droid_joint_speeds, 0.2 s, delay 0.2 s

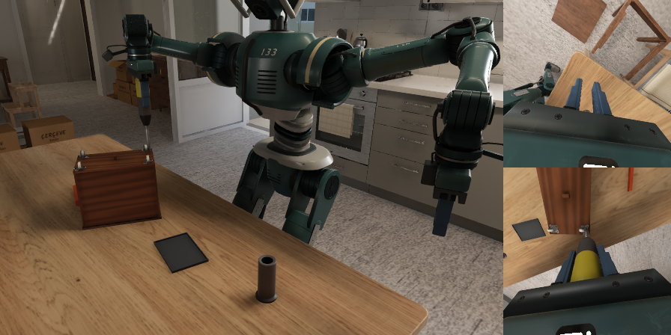R joints 106 56 -87 120 -73 100 77, 371 -213 338, 0 0 -100, -19 -98 0, 37. L joints 45 116 -64 96 -73 72 -87, 239 622 231, -1 -1 -100, 93 36 -1, 20. Torso joints 420. Base. Camera 881 823 577, -62 -68 -38, -74 67 1

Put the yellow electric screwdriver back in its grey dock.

[0.04, -0.02, 0.03, -0.03, 0.05, 0.05, 0.00, 0.99, 0.00, 0.00, 0.00, 0.00, 0.00, 0.00, 0.00, 0.82, 0.000, 0.000, 0.000, 0.00]
